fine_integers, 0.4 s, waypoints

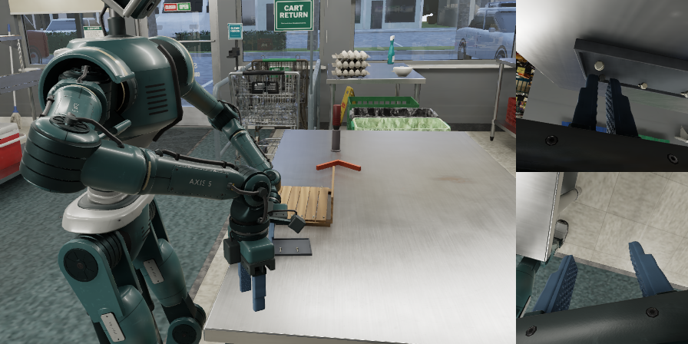R 375 -335 151, 0 0 -100, 50 -87 0, 56. L 345 115 20, 1 -80 -60, 100 2 0, 11. Base. Camera 496 -1068 631, -13 94 -32, 99 13 -2
37467,-33478,15107,-30328,-8078,-34,5598,34495,11541,2023,16451,16831,-8261,1051,0,0,0

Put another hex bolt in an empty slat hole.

37415,-33446,15132,-30347,-8062,-54,5598,34528,11501,1687,16319,16936,-8194,1051,-4,25,2
